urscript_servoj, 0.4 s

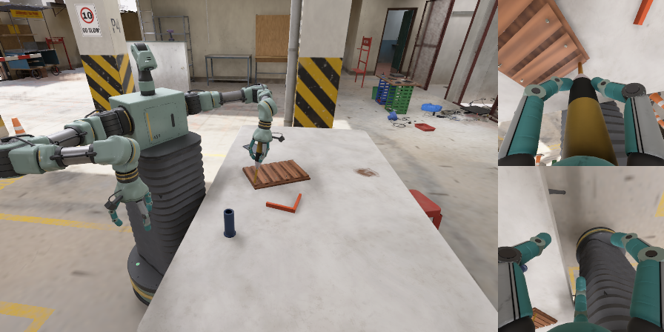R joints 102 66 -98 118 -120 110 20, 411 -339 169, -1 0 -100, -100 7 1, 96, tips 0 -56 147, 48 28 147, -49 28 147. L joints 98 60 -97 112 -108 99 -16, 433 276 154, -5 -17 -98, 80 -59 6, 30, tips 0 25 146, 18 -11 146, -19 -12 146. Torso joints 304. Base. Camera 1095 -630 702, -55 69 -47, 78 62 0
servoj([1.7791, 1.1528, -1.7040, 2.0575, -2.0917, 1.9244, 0.3459]) # right
rq_move(83) # right
set_thumb([0.000, -0.056, 0.147]) # right
set_index([0.048, 0.028, 0.147]) # right
set_middle([-0.049, 0.028, 0.147]) # right
servoj([1.7139, 1.0470, -1.6979, 1.9629, -1.8910, 1.7260, -0.2728]) # left
rq_move(201) # left
set_thumb([0.000, 0.025, 0.146]) # left
set_index([0.018, -0.011, 0.146]) # left
set_middle([-0.019, -0.012, 0.146]) # left
set_torso([0.304])
set_base([0.000, 0.000, 0.0000])

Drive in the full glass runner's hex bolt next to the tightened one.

servoj([1.7771, 1.1557, -1.7021, 2.0577, -2.0887, 1.9199, 0.3454]) # right
set_index([0.049, 0.028, 0.147]) # right
servoj([1.6280, 1.0952, -1.6727, 1.6775, -1.6510, 1.7293, -0.6303]) # left
rq_move(228) # left
set_thumb([0.000, -0.007, 0.127]) # left
set_index([-0.019, 0.012, 0.114]) # left
set_middle([0.019, 0.010, 0.115]) # left
set_base([0.000, 0.000, -0.0002])
